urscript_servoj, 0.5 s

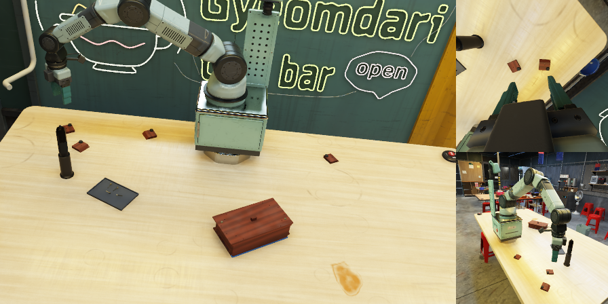R joints 78 53 -16 74 16 55 -53, 32 -624 953, 0 1 -100, -69 -73 -1, 64. Camera 1511 -35 1917, -79 2 -61, -4 99 9
servoj([1.3637, 0.9252, -0.2792, 1.2870, 0.2725, 0.9678, -0.9301])
rq_move(81)

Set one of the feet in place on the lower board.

servoj([1.4339, 1.0658, -0.2918, 1.2139, 0.3284, 0.9128, -0.8479])
